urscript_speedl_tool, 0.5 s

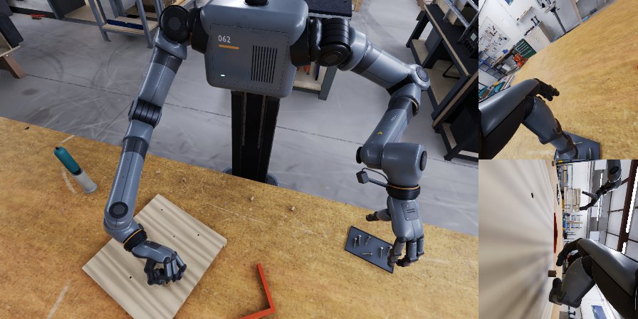R -189 733 160, 18 61 -77, 97 -22 5, 13, tips 17 26 107, 26 67 109, 6 43 75, -13 41 66. L 381 591 237, 0 100 0, -19 0 98, 96, tips 17 13 122, 29 -106 123, 6 -107 125, -18 -107 121. Base. Camera 1542, 1 76 65, 100 -2 0

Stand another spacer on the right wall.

speedl(in_tool([-0.110, 0.091, -0.110, 0.47, 0.16, 0.10]), a=5) # right
rq_move(220) # right
set_thumb([0.000, 0.000, 0.000]) # right
set_index([0.000, 0.000, 0.000]) # right
set_middle([0.000, 0.000, 0.000]) # right
set_ring([0.000, 0.000, 0.000]) # right
speedl(in_tool([0.000, 0.000, 0.000, 0.00, 0.00, 0.00]), a=5) # left
rq_move(0) # left
set_thumb([0.000, 0.000, 0.000]) # left
set_index([0.000, 0.000, 0.000]) # left
set_middle([0.000, 0.000, 0.000]) # left
set_ring([0.000, 0.000, 0.000]) # left
set_base([0.000, 0.000, 0.000])
